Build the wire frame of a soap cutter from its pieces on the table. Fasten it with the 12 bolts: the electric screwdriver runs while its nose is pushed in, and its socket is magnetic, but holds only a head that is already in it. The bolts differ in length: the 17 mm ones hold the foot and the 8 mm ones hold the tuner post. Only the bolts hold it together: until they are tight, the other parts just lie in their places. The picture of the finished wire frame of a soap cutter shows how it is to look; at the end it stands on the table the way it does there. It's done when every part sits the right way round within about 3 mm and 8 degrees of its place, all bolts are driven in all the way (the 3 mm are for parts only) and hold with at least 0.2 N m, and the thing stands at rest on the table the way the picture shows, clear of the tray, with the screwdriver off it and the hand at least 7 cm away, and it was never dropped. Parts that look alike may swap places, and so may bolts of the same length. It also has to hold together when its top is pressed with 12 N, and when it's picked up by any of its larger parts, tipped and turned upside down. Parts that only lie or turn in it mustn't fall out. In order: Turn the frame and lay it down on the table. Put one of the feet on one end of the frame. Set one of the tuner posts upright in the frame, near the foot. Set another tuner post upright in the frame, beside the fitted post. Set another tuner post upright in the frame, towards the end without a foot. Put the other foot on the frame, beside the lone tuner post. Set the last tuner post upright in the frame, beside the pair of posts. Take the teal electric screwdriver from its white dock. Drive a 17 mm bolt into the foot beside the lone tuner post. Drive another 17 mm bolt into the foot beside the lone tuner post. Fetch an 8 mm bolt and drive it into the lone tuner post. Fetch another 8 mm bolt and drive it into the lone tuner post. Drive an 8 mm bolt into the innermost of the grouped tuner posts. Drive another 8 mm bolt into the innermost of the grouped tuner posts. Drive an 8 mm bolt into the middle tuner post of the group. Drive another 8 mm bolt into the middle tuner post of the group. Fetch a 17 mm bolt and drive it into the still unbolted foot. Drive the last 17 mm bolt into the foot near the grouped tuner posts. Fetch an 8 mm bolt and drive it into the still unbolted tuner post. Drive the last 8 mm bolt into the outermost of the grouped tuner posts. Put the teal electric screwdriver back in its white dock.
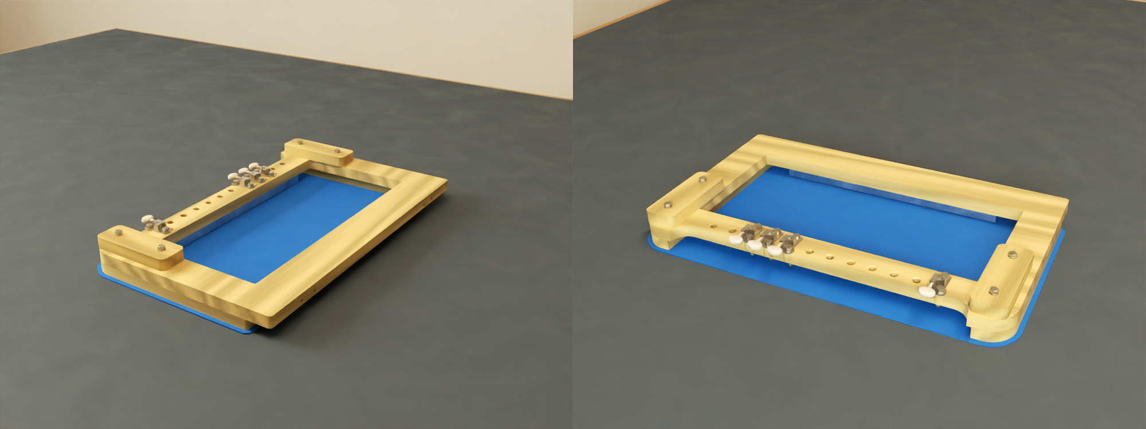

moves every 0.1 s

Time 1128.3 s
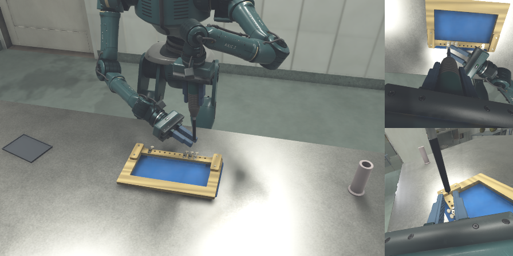C537 R502688479580528447445500417018e416671571 L501649477500600499407500536036e562623509

R489500508
R485500510 L500499501
R487500509 L500504501e503498500
R491499507 L501510500
R496500504 L501518499e507499503
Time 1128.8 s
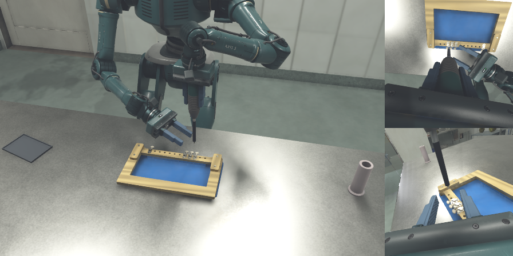C537 R496688483580527447444500417044e410673575 L501650477500600500407500536036e563624509

L501523500e509497503
R500500500 L500522501e508496502
L500518501
L500510500
L500505500
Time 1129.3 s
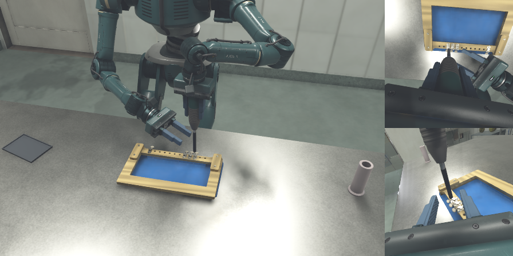C537 R495688483580528447445500417044e410673575 L502662477500600500407500536036e566624511

L500502500
hold
L500500501
hold
L500499500501500500500
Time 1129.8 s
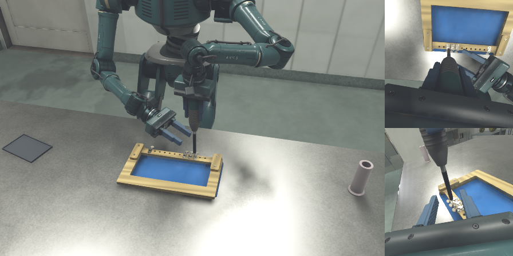C537 R495688483580528447445500417044e410673575 L502663477500600500407500536036e566624511

hold
hold
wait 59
L500500500
L500501500
L500502500
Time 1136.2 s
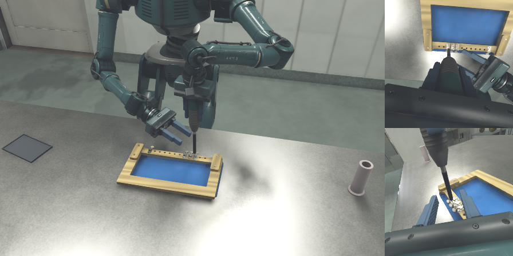C537 R495688483580528447445500417044e410673575 L502663477500600500407500536036e566624511

L500502500
hold
L500500500
L500501500
hold
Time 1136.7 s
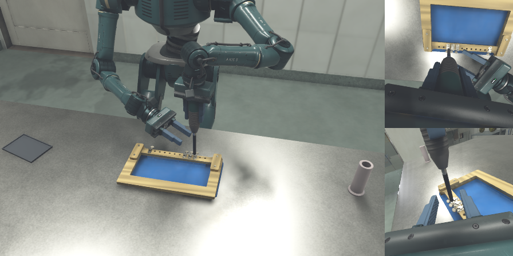C537 R495688483580528447445500417044e410673575 L502665477500600500407500536036e566625511

L500501500
hold
L500500500
L500501500
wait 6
Le495516504
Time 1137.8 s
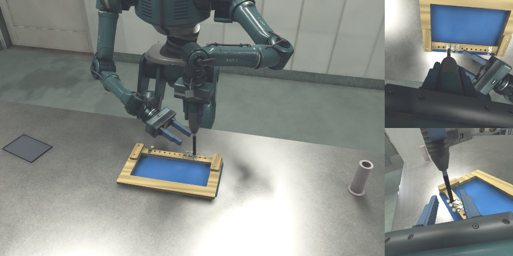C537 R495688483580528447445500417044e410673575 L502665477500600500407500536035e566625511

hold
hold
L500500500
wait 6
L500501500
L500503500
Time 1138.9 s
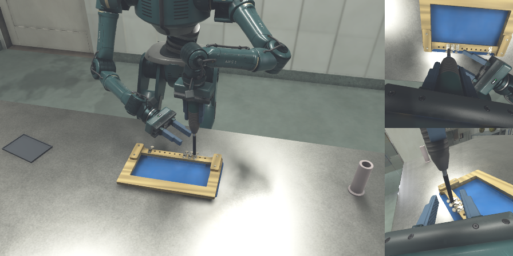C537 R495687483580528447445500417044e410673575 L501665477500600500407500536036e565629512

L500504500
L500504500
L500504500
L500504500
L500504500
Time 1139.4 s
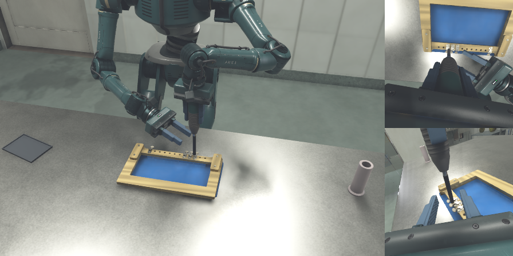C537 R495687483580528447445500417044e410673575 L501666477500600500407500536036e565629512

hold
hold
hold
hold
L500504500e499508503
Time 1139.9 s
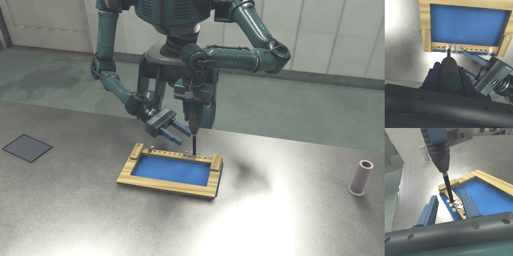C537 R495687483580528447445500417044e410673575 L501666477500600500407500536036e565629512

hold
L500505500
hold
R500501499501500501462
R499502499502500503500 L500504500
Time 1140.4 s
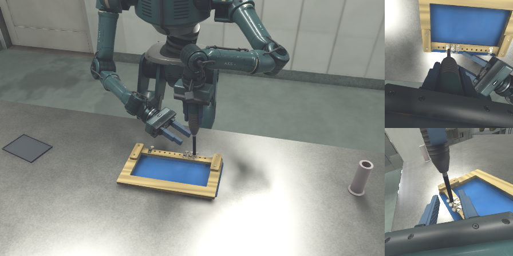C537 R495688483580529447445500417035e410673575 L501666477500600500407500536036e564631513

R497503498504500506500 L500505500
R495505496507500509500
R494507493508500512500
R494508492509500514500 L501505500
R493509494510500515500
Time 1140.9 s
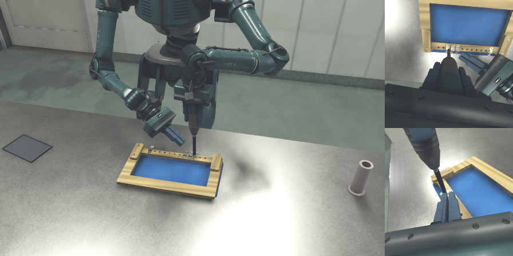C537 R492691481572551452445500417003e410670570 L501667477500600500407500536036e564631513

R492508494510500515500
R492509494509500514500
R493512495508500512500 L500505500
R495515497506500509500
R498515498503500504500
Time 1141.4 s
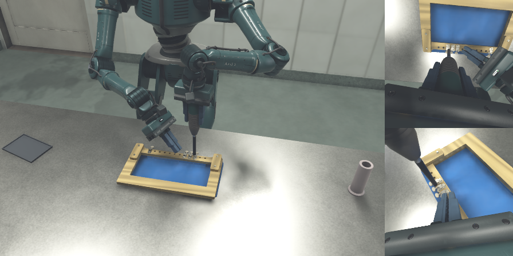C537 R489697478558571461445499417003e412665561 L501667477500600500407500536036e564631513

R500514499
R500510500
R500505500
hold
hold
L500506500
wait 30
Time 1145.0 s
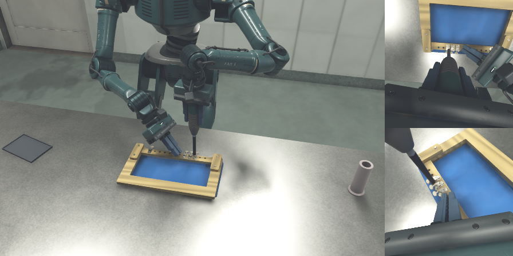C537 R489700478558571461445499417003e413665561 L501667477500600500407500536036e564631513

hold
hold
hold
hold
hold
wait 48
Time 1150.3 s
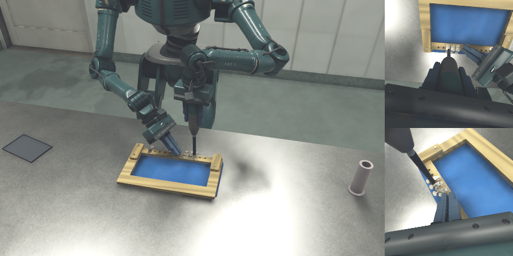C537 R489700478558571461445499417003e413665561 L501667477500600500407500536036e564631513

L500502499
L500498500e503495499
L500494500
L501491500e504489497
R495500503 L500483499e504482495
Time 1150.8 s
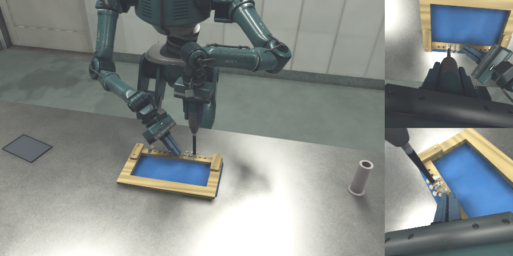C537 R489700478558571461445500417003e413666561 L502664477500600500407500536036e565628512

R489495507 L500475499e503477494
R480487513501500501500 L500468500e503472493
R472479518501500501500 L500465501e503469493
R465477522502500503500 L500470500e502474495
R460478524503500505500 L500479500
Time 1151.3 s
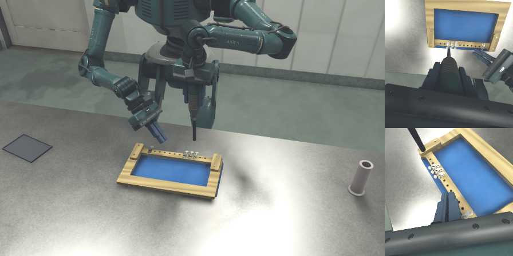C537 R477692486556574462445500417003e401666566 L501650477500600500407500536036e566614509

R458483523504500506500e469494513 L500491500e501491499
R455487523506500508500 L500497500
R455490523507499509500 L500499500
R454490523507499510500
R453490523507500510500
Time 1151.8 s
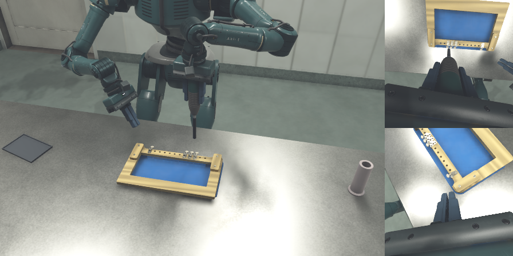C537 R450685499542586471445499417003e384661572 L502647477500600500407500536036e566612508

R453489522507500510500e474486510
R453489523507500510500
R453489524507500510500
R453489524507500510500
R452489523508500510500
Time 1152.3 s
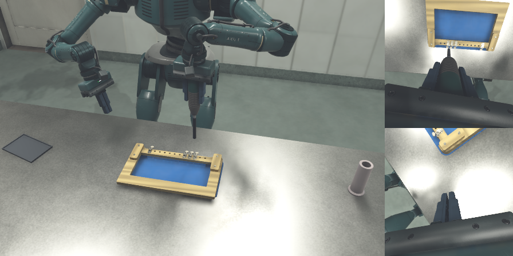C537 R425679511526595482445499417003e369652579 L501647477500600500407500536036e566612508

R452489522508500510500
R452488523507499510500
R452488524507499510500
R453488523507500510500
R458489521507500510500
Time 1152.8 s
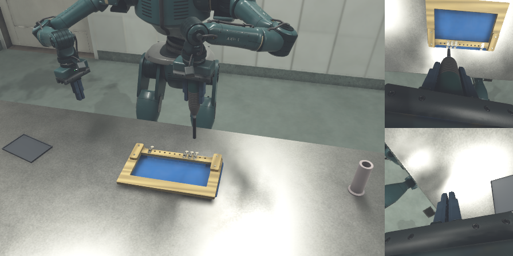C537 R399673523507600495445499416003e357639588 L501647477500600500407500536036e566612508

R462489519506500509500e484474515
R472492513504500506500
R481496509503500504500
R490499505
hold
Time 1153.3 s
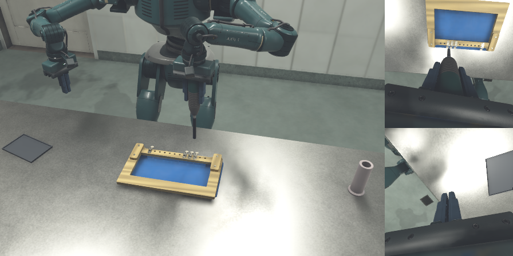C537 R388670529499600500445500416003e352631593 L501647477500600500407500536036e566612508

R500500500
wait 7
B500502500
B500507500
B500514500
B500522500
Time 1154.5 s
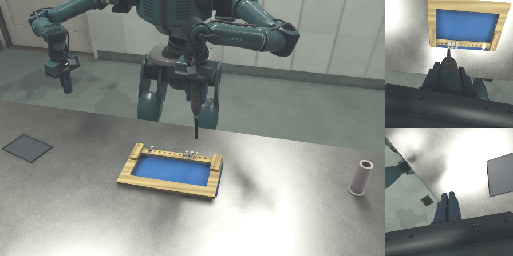C537 R391670528499600500445500416003e355631593 L504647477500600500407500536036e569612508

B500527500
B500531500
B499533500
B499533500
B500532500
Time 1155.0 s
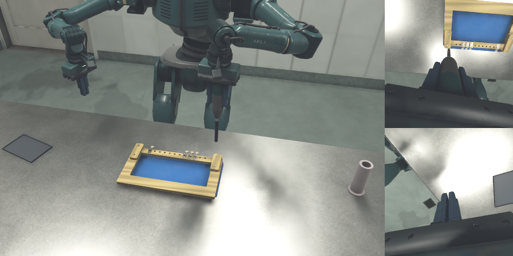C537 R407670524499600500445500416003e371631589 L521647473500600500407500536036e585612504

B500530500
B500525500
B500519500
B500513500
hold
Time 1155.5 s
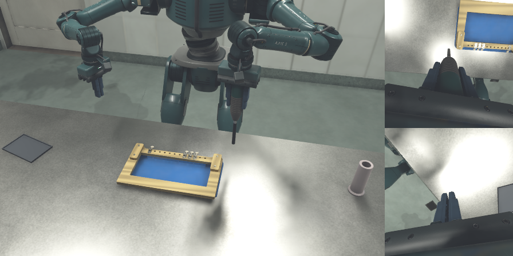C537 R419670522499600500445500416003e383631586 L533647470500600500407500536036e598612501

hold
hold
hold
hold
hold
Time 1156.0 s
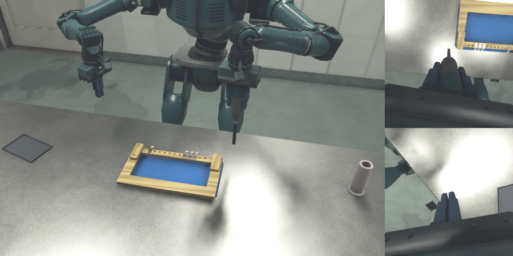C537 R419670522499600500445500416003e383631586 L533647470500600500407500536036e598612501

hold
hold
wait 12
L504498499
L510497497e509491503
L520496494
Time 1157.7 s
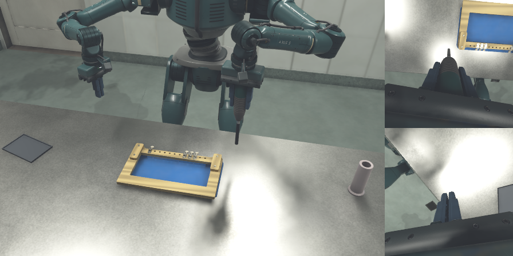C537 R419670521499600500445500416003e383631586 L536647469500600500407500536036e599611502

L532495490e522491510
L540494487
L544492485
L545492485
L545493486
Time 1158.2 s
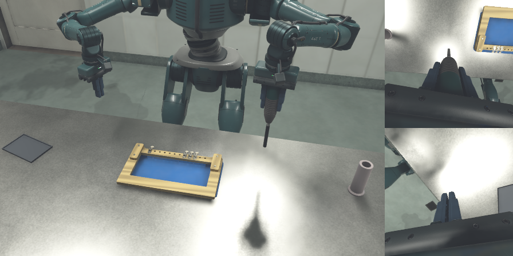C537 R419670522499600500445500416003e383631586 L558644462500600500407499536036e612608509

L545493486
L544493486
L544493485e514493512
L545492485
L545492486
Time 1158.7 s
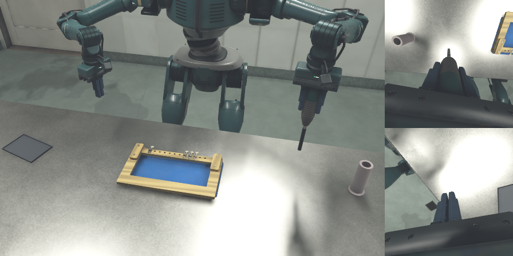C537 R419670522499600500445500416003e383631586 L583641454499600501407499536036e620605516

L545493486
L545493485
L545493485
L545494486
L545497486
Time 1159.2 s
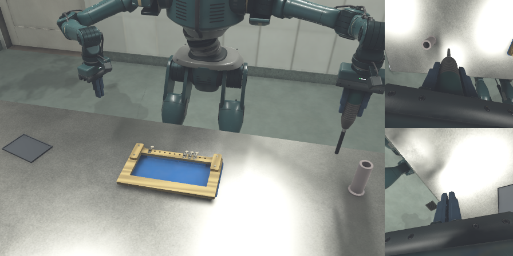C537 R419670522499600500445500416003e383631586 L605638447499600501407499536036e622603518

L543499486
L541499486e493492493
L533500489
L522500493
L512500496
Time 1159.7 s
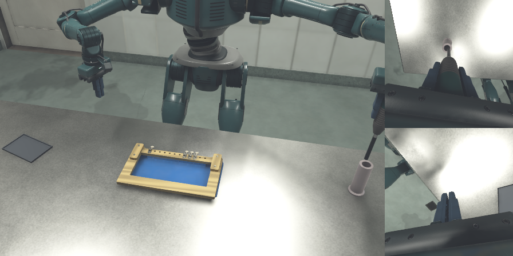C537 R419670522499600500445500416003e383630587 L626638441499600500407499536036e619600514

hold
hold
hold
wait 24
L500500500
L501505501
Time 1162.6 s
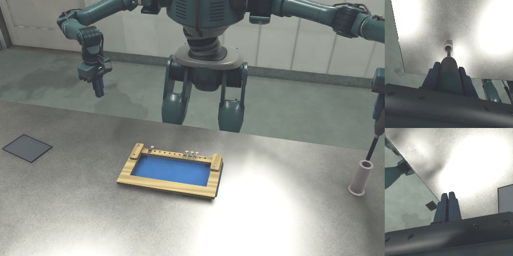C537 R419670522499600500445500416003e383630587 L626639441499600500407499536036e618600514

L501512501
L502521501
L502527501
L501530501
L500531501
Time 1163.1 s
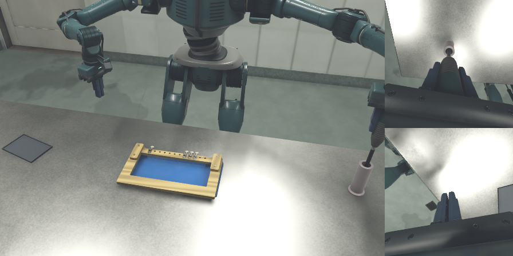C537 R419670522499600500445500416003e383630587 L627651441499600500407499536036e620605516

L500532500
L500531500
L500525500
L500519500
L500513500
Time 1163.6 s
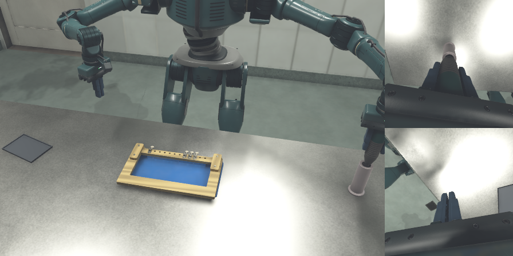C537 R419670521499600500445500416003e383630587 L627666441499600500407499536036e620611516

L500511501
L500507501
L500503500
L500501499
hold
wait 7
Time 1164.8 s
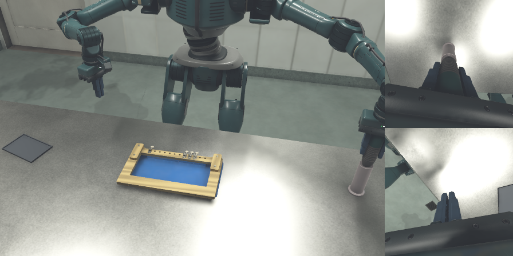C537 R419670522499600500445500416003e383630587 L627670442499600501407499536036e619613516

L501502499499500500534
Le502497500
hold
hold
hold
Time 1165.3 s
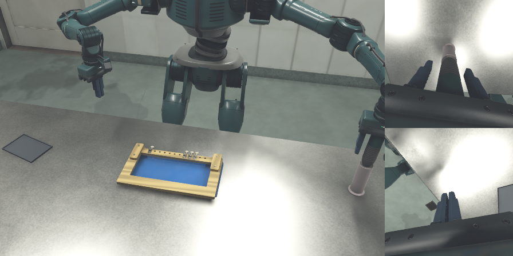C537 R419670522499600500445500416003e383630586 L627671441499600500407499536065e620612516

hold
L500500500
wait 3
L500499500
L500493500
L500485500
L500472500
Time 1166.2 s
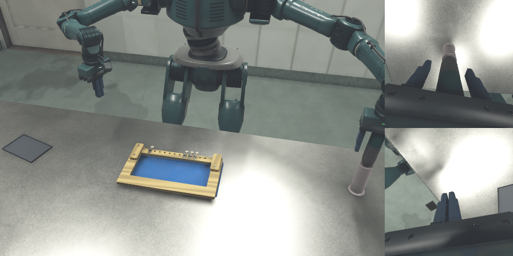C537 R419670522499600500445500416003e383630586 L627668441499600500407499536070e620611517

L500461500
L500455501
L499455501
L500465501
L499478500
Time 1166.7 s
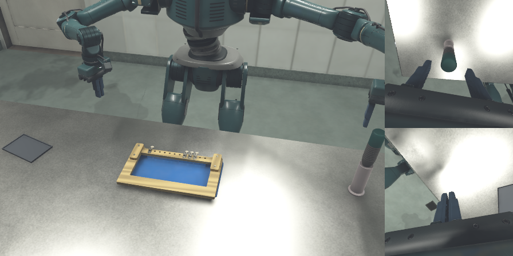C537 R419670522499600500445500416003e383630586 L627646442499600500407499536070e620604516

L500490499
L500497500
hold
L500500500
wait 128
R500500500500500500540
R500500500500500500540
